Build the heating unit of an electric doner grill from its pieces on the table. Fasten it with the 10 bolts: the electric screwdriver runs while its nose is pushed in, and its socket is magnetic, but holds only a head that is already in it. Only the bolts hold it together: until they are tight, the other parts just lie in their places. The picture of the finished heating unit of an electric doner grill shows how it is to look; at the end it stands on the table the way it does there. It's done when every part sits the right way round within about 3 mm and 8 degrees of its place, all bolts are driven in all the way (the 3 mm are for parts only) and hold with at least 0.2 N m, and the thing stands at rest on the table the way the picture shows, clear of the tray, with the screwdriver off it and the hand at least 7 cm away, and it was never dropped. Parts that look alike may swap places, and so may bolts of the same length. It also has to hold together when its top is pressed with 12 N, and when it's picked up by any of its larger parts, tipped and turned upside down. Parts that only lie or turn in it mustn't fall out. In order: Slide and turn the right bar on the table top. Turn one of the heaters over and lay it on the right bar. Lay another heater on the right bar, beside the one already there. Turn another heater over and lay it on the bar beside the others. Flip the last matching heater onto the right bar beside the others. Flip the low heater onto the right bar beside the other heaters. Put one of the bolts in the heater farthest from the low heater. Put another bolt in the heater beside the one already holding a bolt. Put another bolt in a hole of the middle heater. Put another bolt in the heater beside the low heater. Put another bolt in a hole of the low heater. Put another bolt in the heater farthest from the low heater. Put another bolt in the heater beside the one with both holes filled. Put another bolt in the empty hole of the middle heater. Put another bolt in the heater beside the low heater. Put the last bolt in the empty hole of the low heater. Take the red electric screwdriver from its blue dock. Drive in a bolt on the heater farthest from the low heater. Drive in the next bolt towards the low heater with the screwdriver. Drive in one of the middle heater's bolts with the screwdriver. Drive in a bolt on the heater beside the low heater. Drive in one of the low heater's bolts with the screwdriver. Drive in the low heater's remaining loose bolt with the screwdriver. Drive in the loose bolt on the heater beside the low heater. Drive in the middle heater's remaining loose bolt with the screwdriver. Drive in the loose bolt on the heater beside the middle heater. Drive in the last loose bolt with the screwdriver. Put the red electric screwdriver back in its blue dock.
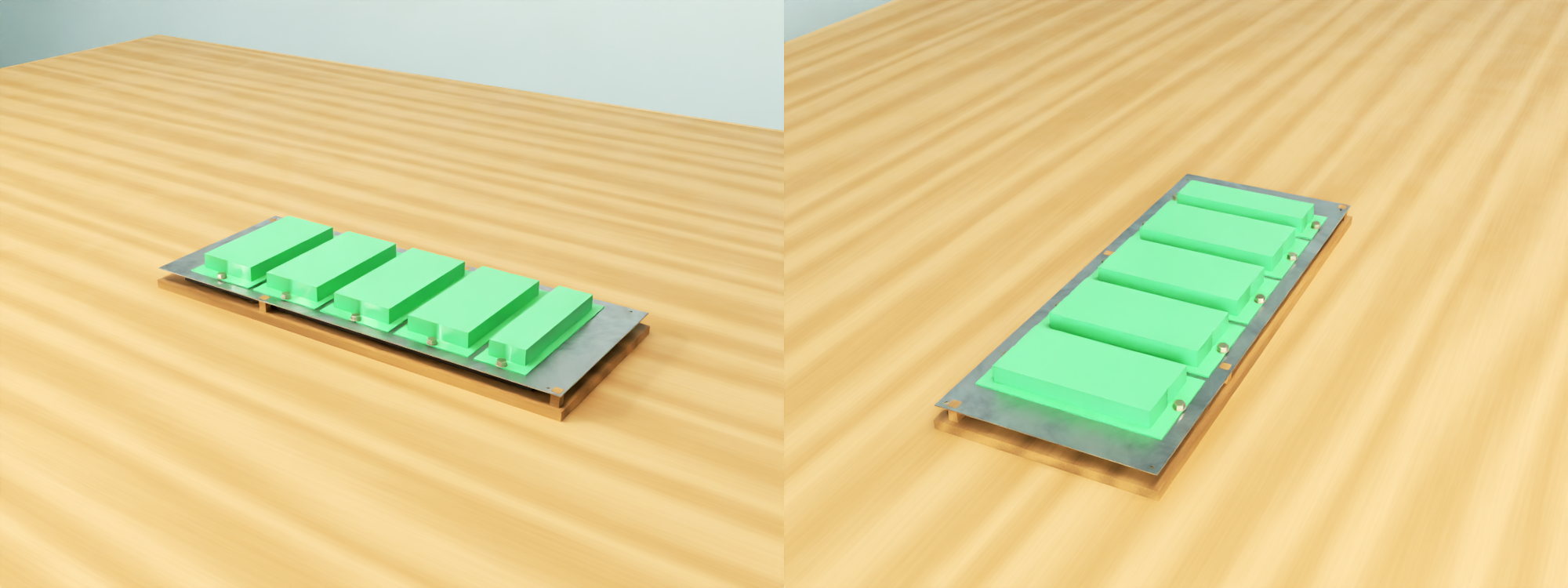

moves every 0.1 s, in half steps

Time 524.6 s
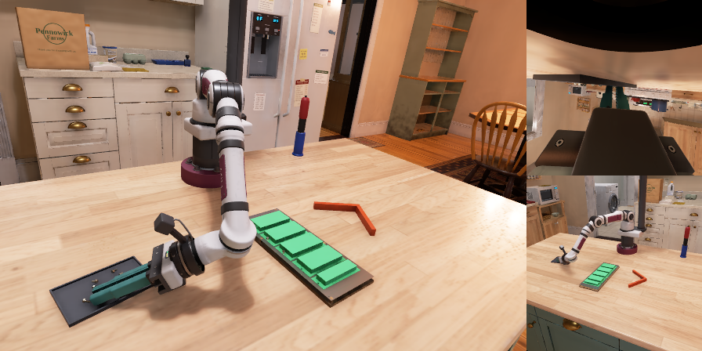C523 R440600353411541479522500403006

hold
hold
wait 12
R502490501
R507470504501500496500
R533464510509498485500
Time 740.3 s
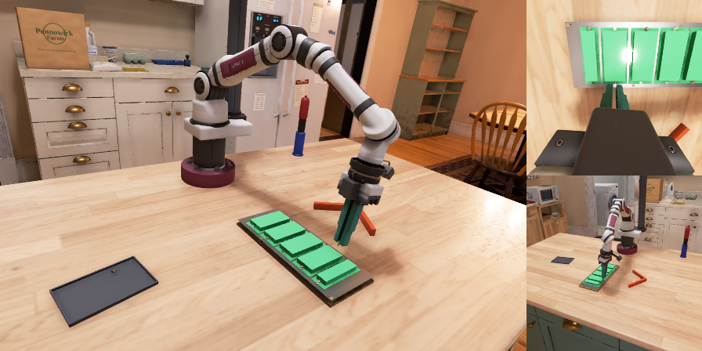C523 R552593396487599491447500585006

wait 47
R500502500
R500508500
R500516502
R500518502
R500516502
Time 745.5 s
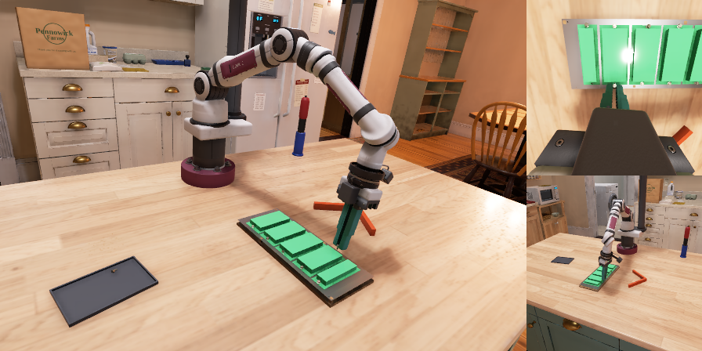C523 R552596396486599491447500585006

R500512500
R500510500
R500506500
R500504500
hold
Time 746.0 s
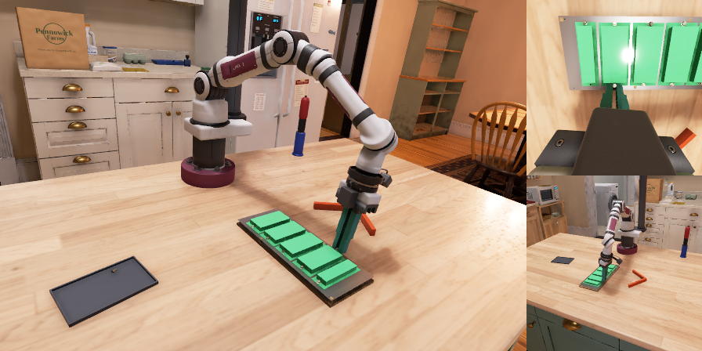C523 R552598396487599491447500585006

hold
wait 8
R498502500498500500500
R498502500498500499500
R500502502
R500504500
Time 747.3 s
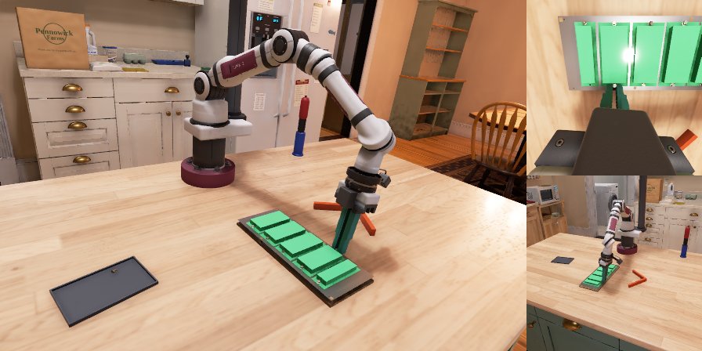C523 R552598396487599490447502585006

hold
R500504500
R500504500498500500500
R500504500
R500504500498500499500
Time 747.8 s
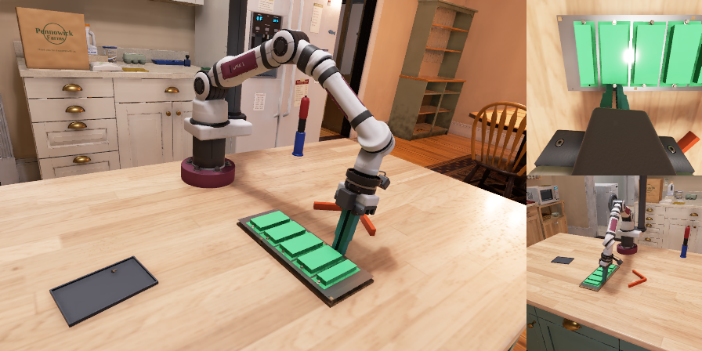C523 R551599396487599489447502585006

hold
hold
R500502500500500502515
R500502500500500502505
hold
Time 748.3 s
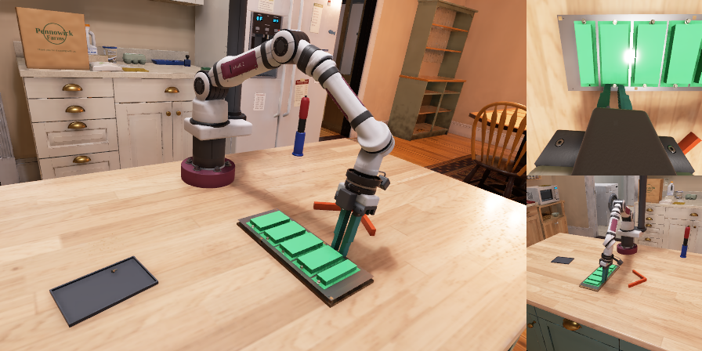C523 R552599396487598488447503585020

hold
hold
hold
hold
hold
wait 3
